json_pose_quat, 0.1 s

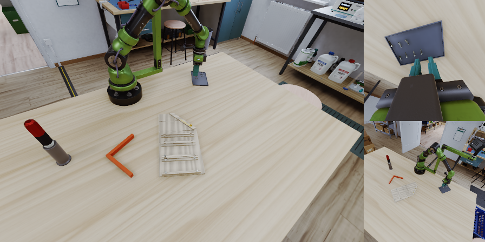R 71 413 51, 0 0 -100, 80 -61 0, 22. Camera 703 -203 584, -50 44 -74, 59 80 8
{"arm": {"position": [0.071, 0.413, 0.051], "rotation": [0.002, 0.896, 0.444, 0.000], "gripper": 0.022}}

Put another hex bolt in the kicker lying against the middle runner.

{"arm": {"position": [0.060, 0.417, 0.039], "rotation": [-0.003, 0.905, 0.426, -0.001]}}
